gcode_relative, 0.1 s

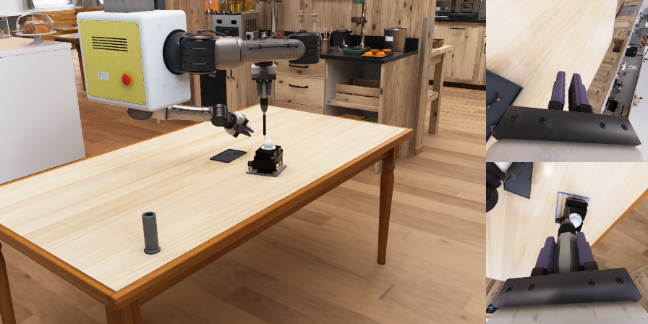R 560 -99 306, 1 0 -100, 58 -82 0, 30. L 663 57 92, 78 -29 -56, 39 -47 79, 10. Base. Camera -1072 -1215 733, 75 57 -34, 59 -80 -3

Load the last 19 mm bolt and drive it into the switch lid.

T1 G91 G1 X0.4 Y0.4 Z-6.9 A0.0 B0.0 C0.0 S0.0
T2 G91 G1 X10.0 Y-0.1 Z-1.6 A-5.3 B5.2 C6.7 S10.0
